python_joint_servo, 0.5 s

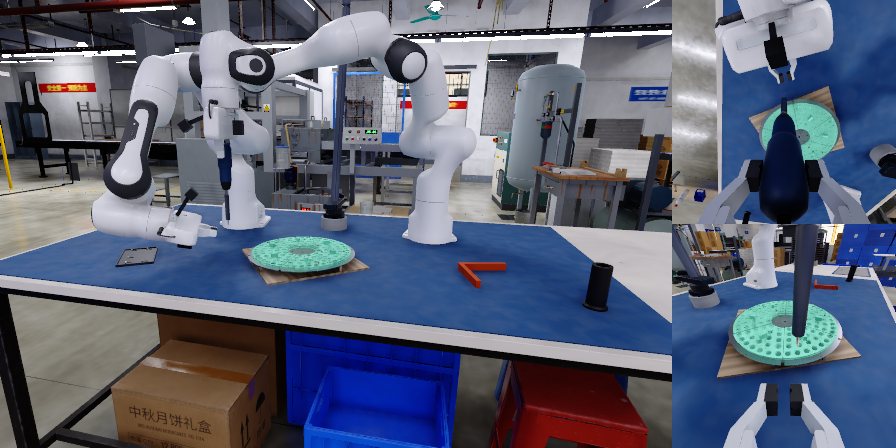R joints -10 38 6 116 53 90 23, 500 -225 101, -46 86 -21, 88 47 0, 10. L joints 22 32 39 84 -21 71 -12, 490 -182 313, 1 0 -100, -97 -25 -1, 36. Camera 1406 326 380, -95 -21 -24, -22 97 1
right.servo_j([-0.182, 0.660, 0.104, 2.032, 0.923, 1.578, 0.409])
right.gripper.move(0.010)
left.servo_j([0.380, 0.553, 0.679, 1.466, -0.364, 1.245, -0.216])
left.gripper.move(0.036)

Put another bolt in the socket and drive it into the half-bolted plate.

right.servo_j([-0.141, 0.595, 0.020, 1.999, 0.680, 1.484, 0.385])
left.servo_j([0.179, 0.363, 0.695, 1.838, -0.275, 1.033, -0.333])
left.gripper.move(0.027)
